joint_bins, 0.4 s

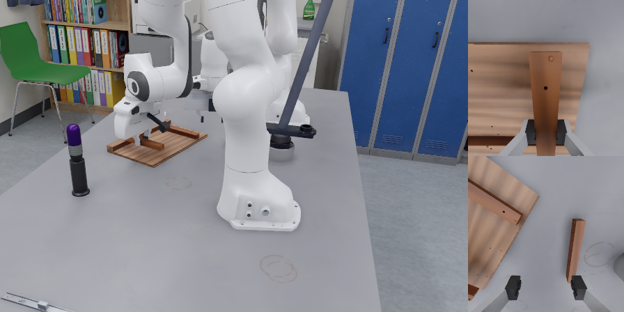R joints 14 5 48 156 -11 21 -33, 235 0 107, 0 0 -100, -97 -26 0, 60. L joints 14 19 14 146 -16 17 -155, 441 122 55, 0 0 -100, 33 95 0, 22. Camera -71 1325 632, 15 -89 -44, -98 -19 5

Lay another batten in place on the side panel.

128 128 128 128 128 128 128 192 130 131 126 127 126 128 130 2
